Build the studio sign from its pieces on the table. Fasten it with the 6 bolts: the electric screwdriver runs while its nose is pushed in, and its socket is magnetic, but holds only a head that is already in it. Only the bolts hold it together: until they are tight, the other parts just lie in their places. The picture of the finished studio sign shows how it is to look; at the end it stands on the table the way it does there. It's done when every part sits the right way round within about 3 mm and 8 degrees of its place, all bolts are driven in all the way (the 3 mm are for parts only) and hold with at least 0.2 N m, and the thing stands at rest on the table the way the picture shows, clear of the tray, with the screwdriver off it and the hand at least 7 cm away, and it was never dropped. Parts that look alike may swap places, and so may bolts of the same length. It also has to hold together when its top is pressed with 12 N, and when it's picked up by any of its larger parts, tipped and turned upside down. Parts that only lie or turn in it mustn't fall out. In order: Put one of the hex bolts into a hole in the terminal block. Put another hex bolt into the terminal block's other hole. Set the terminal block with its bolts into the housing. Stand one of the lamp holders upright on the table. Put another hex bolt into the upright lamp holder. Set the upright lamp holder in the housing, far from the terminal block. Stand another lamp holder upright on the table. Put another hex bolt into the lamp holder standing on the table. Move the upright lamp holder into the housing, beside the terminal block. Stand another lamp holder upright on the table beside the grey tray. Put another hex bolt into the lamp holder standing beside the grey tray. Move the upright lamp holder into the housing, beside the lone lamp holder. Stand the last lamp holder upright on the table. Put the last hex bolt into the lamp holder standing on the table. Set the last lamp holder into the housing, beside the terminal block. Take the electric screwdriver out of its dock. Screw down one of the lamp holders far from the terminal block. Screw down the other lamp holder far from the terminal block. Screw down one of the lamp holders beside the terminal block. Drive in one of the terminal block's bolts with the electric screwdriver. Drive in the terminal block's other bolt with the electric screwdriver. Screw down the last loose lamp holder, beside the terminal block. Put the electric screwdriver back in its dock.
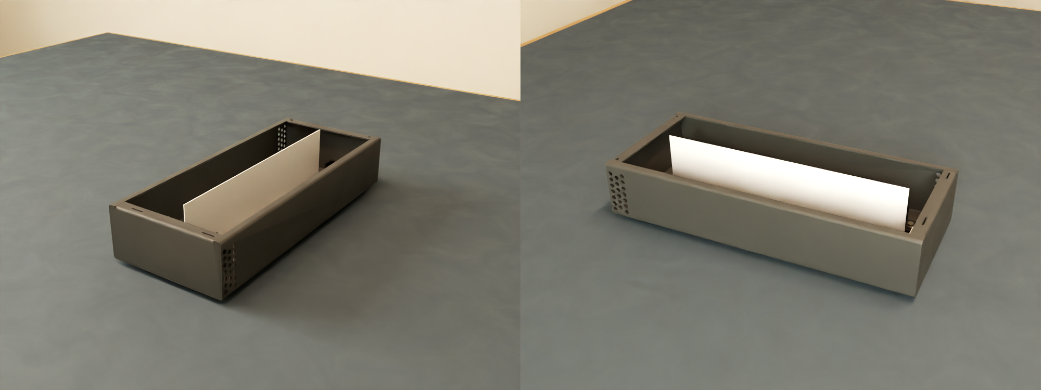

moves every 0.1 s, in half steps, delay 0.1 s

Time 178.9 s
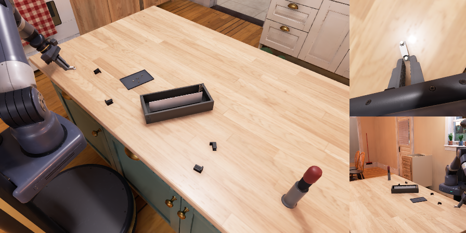C547 R356684507549587503505500400012e351574449

R496482498499498502500
R496476498496492505500
R497476497490482509500
R500482496484472511538
R506486496480460515500
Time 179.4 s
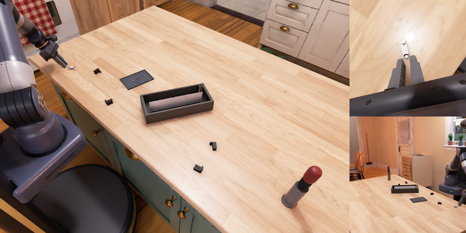C547 R355679507545589502515495401013e353571447

R508490497478450521500
R510494498480444522500
R510498498480440520500
R510498498483438519500
R509498500487438520500
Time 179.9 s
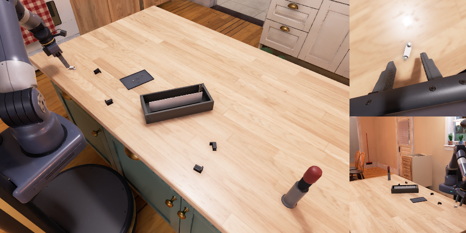C547 R357678507527596502562484423050e360566445

R509498500491436520500
R509498500494436519500
R512500498495436515500
R512500498498438514500
R511502496502446512500
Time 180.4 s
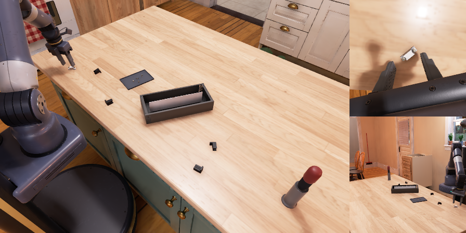C547 R360678507509599505596493474050e367562443

R510502498505456509500
R505500498504468506500
R504498500503480503500
hold
R501500498500498500500
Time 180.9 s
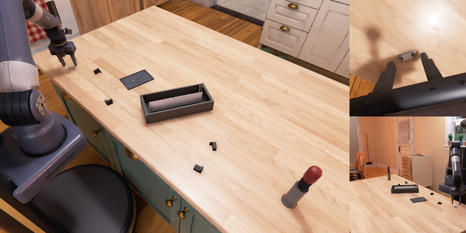C547 R361679507500600509600499505050e371561442

hold
hold
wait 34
R501500498500500500496
R500504500
R498510499499498502500
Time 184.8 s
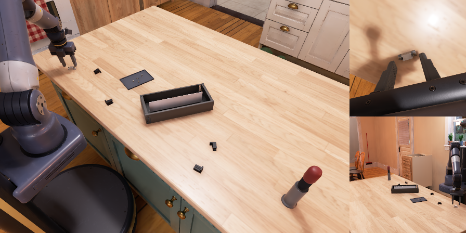C547 R361679507500600509600499505046e371561442

R499510497
R501510498
R503510499
R502508501
R500508500
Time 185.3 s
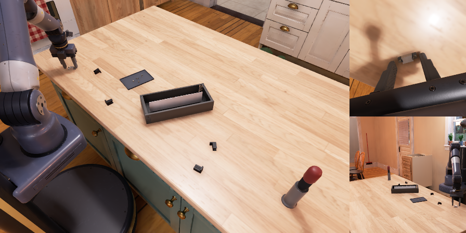C547 R361682507500600508600500506046e371563444

R501508498
R501506498
R501504498
R501504498
R501504498
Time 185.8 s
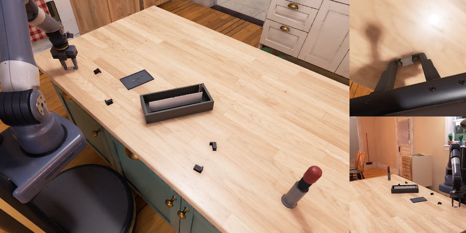C547 R361684507499600508600500506046e370564445

R503506499
R503506499
R501498498
hold
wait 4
R501498498500500500489
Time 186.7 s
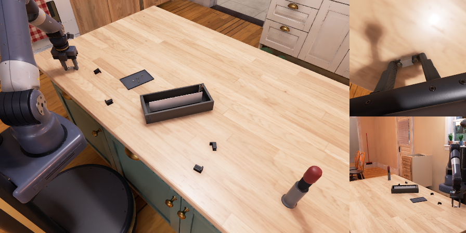C547 R361685507499600508600500506046e370564445

hold
hold
hold
hold
R501500498500500500497
R501500498500500500506
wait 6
R501496498
R502490496
R509480495502502501500
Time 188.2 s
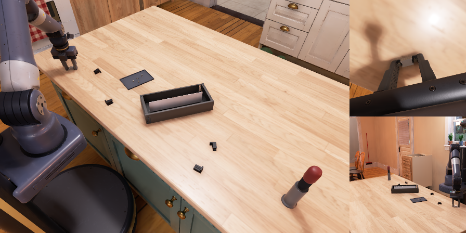C547 R361685507500600508600500506038e370564445

R520470494502504501500
R538462488500508500500
R556456481500514500500
R572456475500518500500
R583460471501518498500
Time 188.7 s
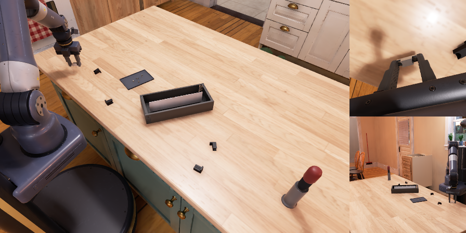C547 R371676504500600509600500498038e375558439

R589466465499520497500
R591474461498522499500
R596478459500522500500
R600480461500522500500
R599482462500522500500
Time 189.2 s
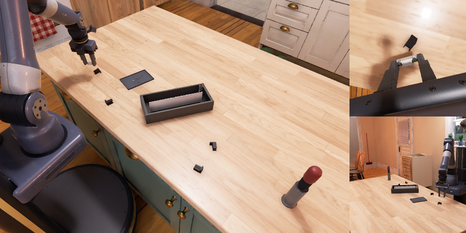C547 R396668494502600509598500478038e386551430

R604486462499522497500
R602488461499522497500
R598486464500522500500
R595486467500520500500
R598488466499522497500
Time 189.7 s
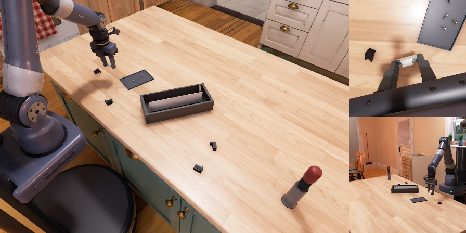C547 R423664485503600508591500459038e396549423

R597492468499522497500
R596494470501522498500
R598494466500522500500
R597494462500520500500
R600494461501522498500
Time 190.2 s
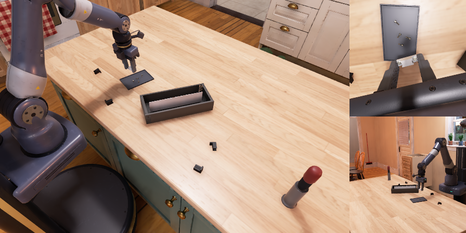C547 R450662476505600507581500441038e407550420

R598492464499522497500
R597494468498522499500
R597498468500522500500
R598502466501522498500
R598502464501522498500
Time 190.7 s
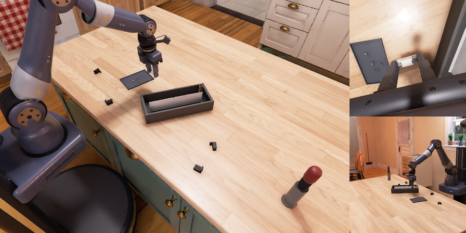C547 R477661467506600506567500426038e419555418

R600502465501522498500
R598504464498522499500
R597502464498522499500
R597500464501522498500
R596502465501522498500
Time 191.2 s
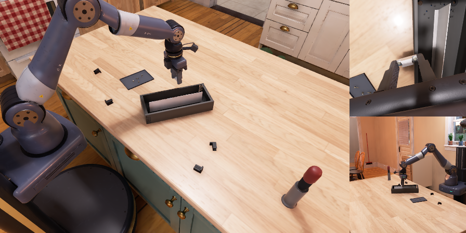C547 R504662457508600504550499413038e434564416

R595506467501522498500
R588508468500520500500
R576508472500518500500
R556508476499514497500
R536506483499510497500
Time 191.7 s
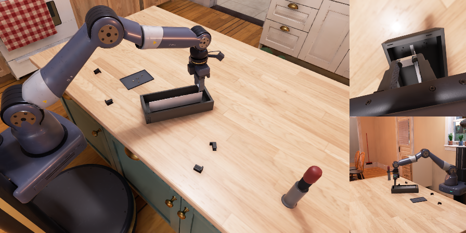C547 R527664449508600502533500405038e449579414

R520502489501506498500
hold
R501498498
hold
hold
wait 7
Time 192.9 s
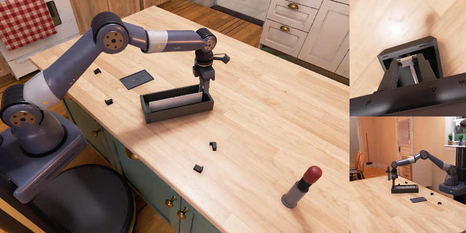C547 R531665448509600502529499404038e452583414

R499500502
R497508501
R496516500499500502500
R496524500
R497530501502500501500
R498534499
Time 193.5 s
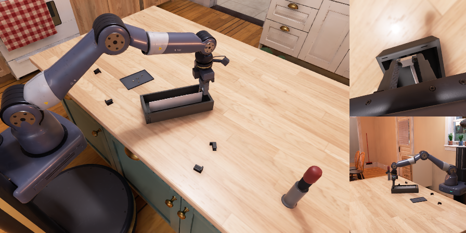C547 R531669448508600502529499404038e453585414

R499532497
R498530499
R497532501
R498526499
R499516497
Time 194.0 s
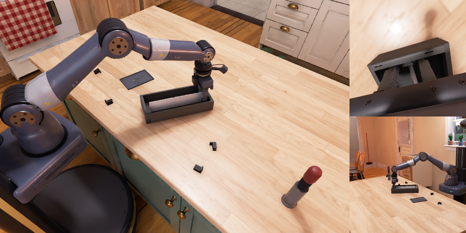C547 R531678448508600502529500404038e455588415

R499506497
R498502499
hold
hold
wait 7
R500502500
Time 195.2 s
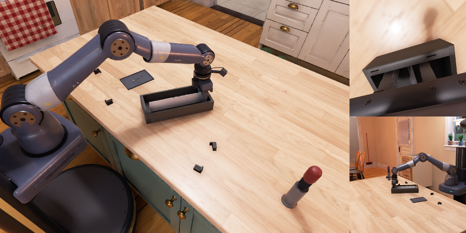C547 R531681448508600503529500404038e455589415

R500504500
R500506500
R498506499
R498506499
hold
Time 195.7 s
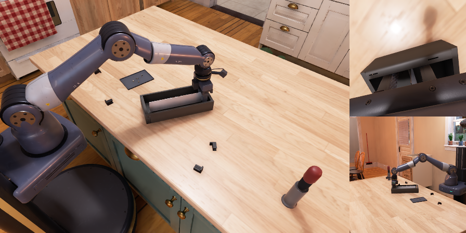C547 R531682448508600502529500404038e456591415

R498502499
R498502499
R498504499
R498506499
R500508500
